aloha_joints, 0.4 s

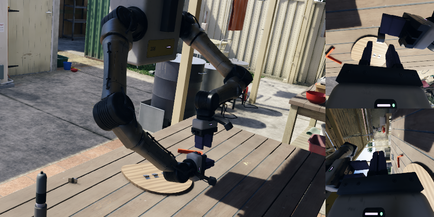R joints 38 41 -92 81 22 41 105, 429 -105 208, 28 96 -1, 11 -4 -99, 1. L joints 59 7 -95 98 -129 84 78, 385 -84 262, 11 -5 -99, -28 -96 1, 36. Torso joints 570. Base. Camera 885 -1315 801, -47 83 -30, 84 53 13
[1.027, 0.120, -1.660, 1.713, -2.247, 1.469, 1.366, 0.38, 0.668, 0.719, -1.613, 1.421, 0.379, 0.722, 1.832, 0.01, 0.570, 0.000, 0.000, 0.000]

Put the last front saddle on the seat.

[1.001, 0.115, -1.673, 1.669, -2.269, 1.428, 1.348, 0.38, 0.667, 0.719, -1.612, 1.422, 0.380, 0.722, 1.832, 0.00, 0.570, 0.000, 0.000, 0.000]
